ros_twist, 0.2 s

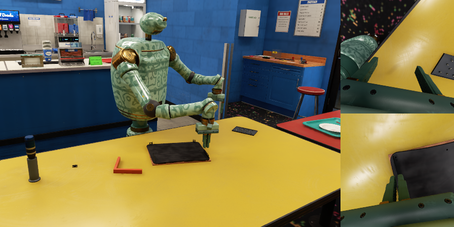R 546 -188 69, 1 0 -100, -76 -65 -1, 6. L 399 341 102, 0 -7 -100, 100 0 0, 87. Base. Camera 1005 -1469 661, -45 84 -30, 88 48 3

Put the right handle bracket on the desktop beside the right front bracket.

right_twist: {linear: {x: 0.002, y: -0.002, z: 0.031}, angular: {x: 0.00, y: 0.00, z: 0.00}}
right_gripper: {position: 0.008}
left_twist: {linear: {x: 0.000, y: 0.000, z: 0.000}, angular: {x: 0.00, y: 0.00, z: 0.00}}
left_gripper: {position: 0.087}
cmd_vel: {linear: {x: 0.000, y: 0.000}, angular: {z: 0.00}}
